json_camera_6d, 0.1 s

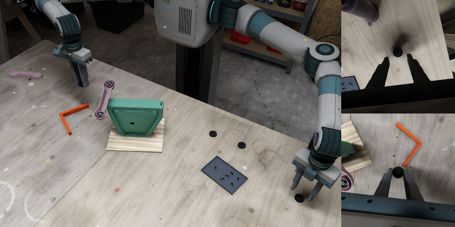R -363 -129 1283, 0 71 70, -85 -37 37, 31. L 444 265 1051, 0 71 70, 68 51 -52, 50. Base. Camera 976, 0 -72 -70
{"right": {"position": [-0.363, -0.129, 1.283], "rotation": [-0.526, 0.598, -0.605, -0.851, -0.372, 0.371], "gripper": 0.031}, "left": {"position": [0.444, 0.265, 1.051], "rotation": [0.729, -0.478, 0.489, 0.684, 0.514, -0.518], "gripper": 0.050}, "base": [0.000, 0.000, 0.000]}

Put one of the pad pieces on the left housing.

{"right": {"position": [-0.336, -0.108, 1.215], "rotation": [-0.525, 0.594, -0.610, -0.851, -0.369, 0.373], "gripper": 0.000}, "left": {"position": [0.444, 0.273, 1.058], "rotation": [0.730, -0.476, 0.491, 0.684, 0.512, -0.520], "gripper": 0.050}, "base": [0.000, 0.000, 0.000]}
